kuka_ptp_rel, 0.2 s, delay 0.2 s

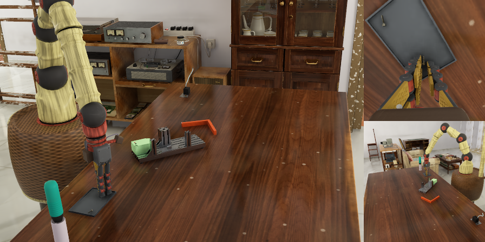R joints 43 21 27 100 0 32 81, 419 -360 22, 0 0 -100, -83 56 0, 10. Torso joints 130. Base. Camera 1090 -1492 809, -29 87 -39, 95 30 -4

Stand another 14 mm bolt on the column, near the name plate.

PTP_REL {A1 0.01, A2 -0.09, A3 -0.02, A4 0.08, A5 -0.05, A6 0.12, A7 0.03}
GRIP(3.8)
